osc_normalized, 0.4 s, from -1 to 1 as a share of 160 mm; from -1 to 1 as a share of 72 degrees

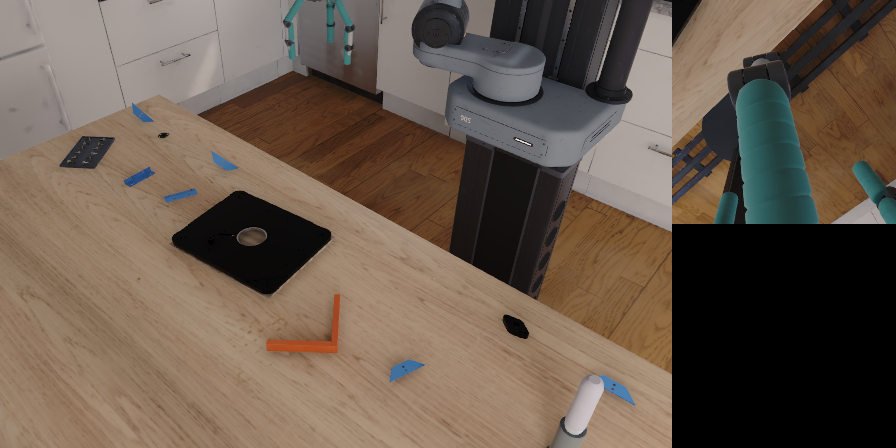R 199 -386 1083, 0 0 -100, 0 -100 0, 128. Base. Camera 1124 508 1651, -56 -52 -64, -68 74 0

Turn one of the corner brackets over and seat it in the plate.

[0.000, 0.000, -0.075, 0.000, 0.000, 0.000, -1.00, 0.000, 0.000, 0.000]
